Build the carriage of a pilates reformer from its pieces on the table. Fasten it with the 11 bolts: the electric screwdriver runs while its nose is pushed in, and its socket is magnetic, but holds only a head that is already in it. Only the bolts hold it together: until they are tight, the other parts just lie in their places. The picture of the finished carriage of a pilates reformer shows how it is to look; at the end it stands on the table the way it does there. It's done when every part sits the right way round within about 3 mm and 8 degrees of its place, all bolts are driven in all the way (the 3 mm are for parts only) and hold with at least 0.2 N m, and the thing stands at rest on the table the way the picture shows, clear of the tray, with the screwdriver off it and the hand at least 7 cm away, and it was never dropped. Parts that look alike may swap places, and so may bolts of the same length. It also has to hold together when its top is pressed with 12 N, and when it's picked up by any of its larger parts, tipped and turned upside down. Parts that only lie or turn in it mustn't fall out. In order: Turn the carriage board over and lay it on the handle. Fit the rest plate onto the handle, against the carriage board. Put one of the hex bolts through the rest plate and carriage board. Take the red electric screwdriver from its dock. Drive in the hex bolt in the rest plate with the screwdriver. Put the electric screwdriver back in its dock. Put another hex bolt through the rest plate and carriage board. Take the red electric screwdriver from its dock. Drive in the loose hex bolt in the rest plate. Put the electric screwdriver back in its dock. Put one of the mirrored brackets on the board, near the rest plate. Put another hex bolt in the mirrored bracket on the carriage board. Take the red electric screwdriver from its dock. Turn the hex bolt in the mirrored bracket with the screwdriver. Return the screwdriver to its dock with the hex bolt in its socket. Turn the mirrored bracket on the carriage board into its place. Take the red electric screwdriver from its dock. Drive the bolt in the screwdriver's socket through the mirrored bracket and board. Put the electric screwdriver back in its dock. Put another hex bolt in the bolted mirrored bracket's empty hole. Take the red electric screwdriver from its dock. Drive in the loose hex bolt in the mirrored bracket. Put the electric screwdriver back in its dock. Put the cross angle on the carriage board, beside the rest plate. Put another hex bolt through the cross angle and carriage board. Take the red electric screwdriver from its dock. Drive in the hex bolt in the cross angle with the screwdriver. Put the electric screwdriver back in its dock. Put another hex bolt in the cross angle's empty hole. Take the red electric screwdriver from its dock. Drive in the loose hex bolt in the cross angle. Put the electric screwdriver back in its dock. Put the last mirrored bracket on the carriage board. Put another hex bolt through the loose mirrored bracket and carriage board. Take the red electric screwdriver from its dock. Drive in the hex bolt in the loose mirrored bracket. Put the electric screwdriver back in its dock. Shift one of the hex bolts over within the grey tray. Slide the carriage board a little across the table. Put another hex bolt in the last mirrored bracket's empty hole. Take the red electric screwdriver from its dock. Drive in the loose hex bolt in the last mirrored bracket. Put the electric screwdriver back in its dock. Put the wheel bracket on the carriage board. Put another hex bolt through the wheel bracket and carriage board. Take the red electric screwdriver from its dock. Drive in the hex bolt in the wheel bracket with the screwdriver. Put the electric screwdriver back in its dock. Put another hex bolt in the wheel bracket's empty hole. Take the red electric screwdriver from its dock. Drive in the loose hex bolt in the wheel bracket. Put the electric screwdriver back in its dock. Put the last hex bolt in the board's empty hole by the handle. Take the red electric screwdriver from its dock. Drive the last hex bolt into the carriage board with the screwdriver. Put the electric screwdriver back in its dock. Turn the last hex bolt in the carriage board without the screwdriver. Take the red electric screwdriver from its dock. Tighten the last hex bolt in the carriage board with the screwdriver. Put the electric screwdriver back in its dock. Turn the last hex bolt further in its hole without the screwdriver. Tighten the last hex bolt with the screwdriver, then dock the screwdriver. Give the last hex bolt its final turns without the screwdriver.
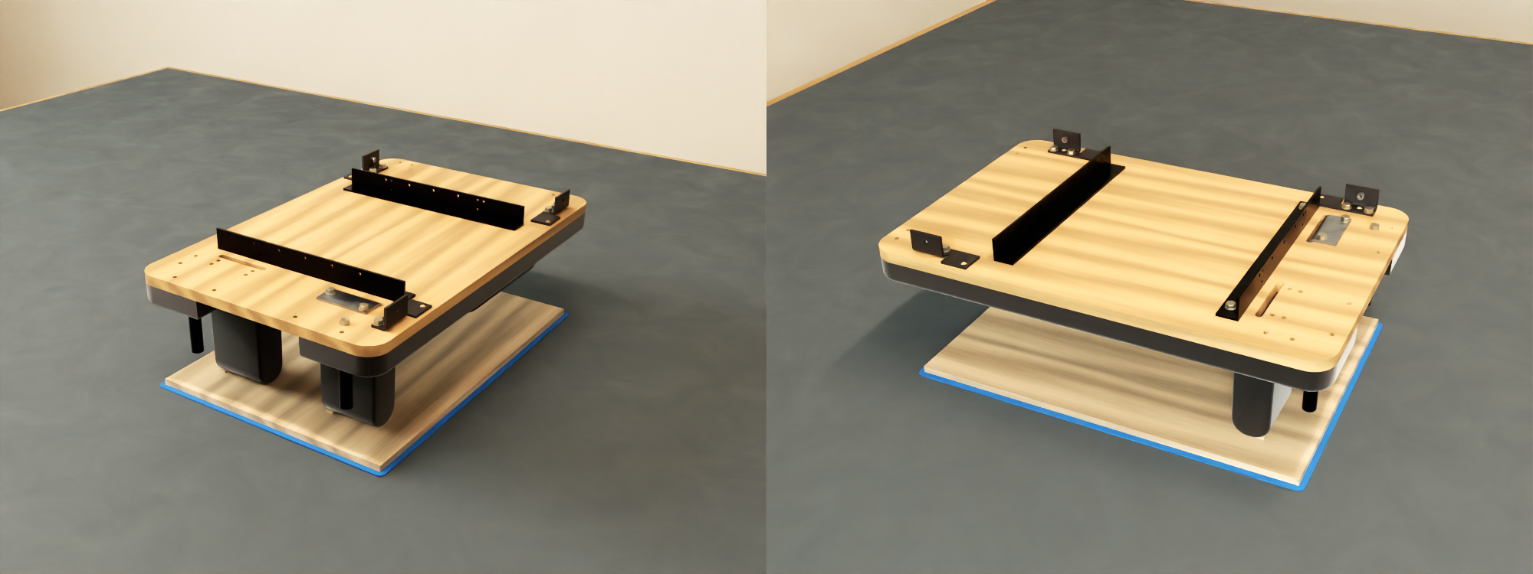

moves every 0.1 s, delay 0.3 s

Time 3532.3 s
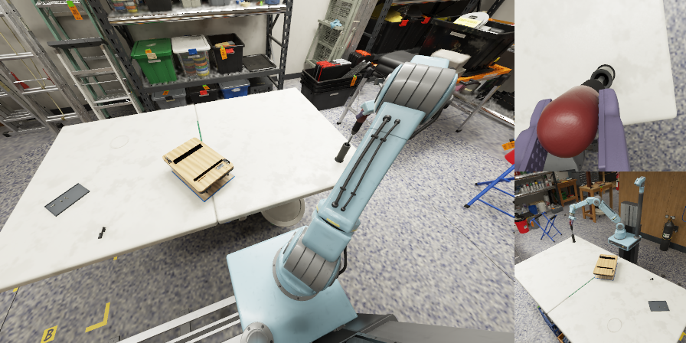C552 R620604412486588546595499531035e575540328

R486482498500498500500e493491492
R471485497499496499500
R458492495499495499500
R449499494499494499500
R447502494499493500500
